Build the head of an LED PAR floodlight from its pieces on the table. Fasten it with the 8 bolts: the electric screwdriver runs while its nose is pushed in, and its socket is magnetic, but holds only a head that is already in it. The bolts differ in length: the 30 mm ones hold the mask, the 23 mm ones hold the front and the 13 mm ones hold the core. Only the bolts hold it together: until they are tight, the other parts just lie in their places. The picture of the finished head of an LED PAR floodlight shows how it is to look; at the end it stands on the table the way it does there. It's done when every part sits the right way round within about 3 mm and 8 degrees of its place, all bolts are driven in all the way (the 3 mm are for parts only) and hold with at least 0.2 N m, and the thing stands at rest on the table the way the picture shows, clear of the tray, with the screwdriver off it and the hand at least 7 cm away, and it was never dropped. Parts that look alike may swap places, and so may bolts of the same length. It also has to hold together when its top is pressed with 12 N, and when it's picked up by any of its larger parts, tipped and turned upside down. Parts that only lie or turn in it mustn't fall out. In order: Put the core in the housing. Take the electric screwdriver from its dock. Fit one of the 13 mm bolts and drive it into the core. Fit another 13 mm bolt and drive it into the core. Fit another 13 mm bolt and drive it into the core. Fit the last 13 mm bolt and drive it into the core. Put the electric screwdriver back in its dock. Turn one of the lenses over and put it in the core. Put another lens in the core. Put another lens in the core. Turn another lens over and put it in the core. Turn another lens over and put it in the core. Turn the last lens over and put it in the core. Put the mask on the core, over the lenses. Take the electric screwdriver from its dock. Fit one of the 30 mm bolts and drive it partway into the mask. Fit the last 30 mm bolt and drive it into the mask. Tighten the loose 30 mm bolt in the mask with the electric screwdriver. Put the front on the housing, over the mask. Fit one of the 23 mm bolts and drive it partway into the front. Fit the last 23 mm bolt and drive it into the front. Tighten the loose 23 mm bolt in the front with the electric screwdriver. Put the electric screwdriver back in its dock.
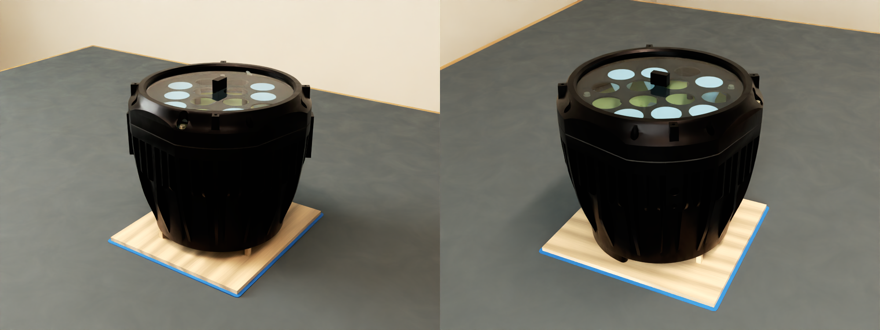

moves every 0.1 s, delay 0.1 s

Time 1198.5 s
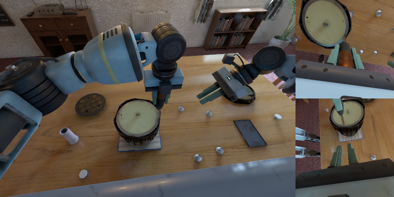C549 R548592328429570491487500599016e636550273 L511591324500600501599500513031e439549300

hold
L499506501
hold
L499506500
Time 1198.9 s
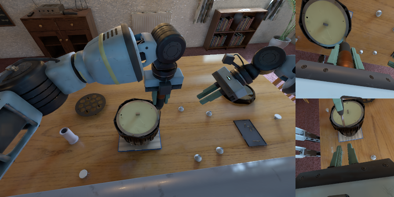C549 R548592328429570491487500599016e636550273 L511591324500600501599500513031e439549300

hold
hold
hold
L499506501
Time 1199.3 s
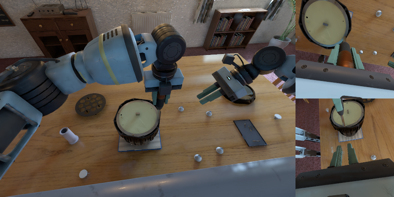C549 R548592328429570491487500599016e636550273 L511591324500600501599500513031e439549300

hold
hold
L499506500
hold
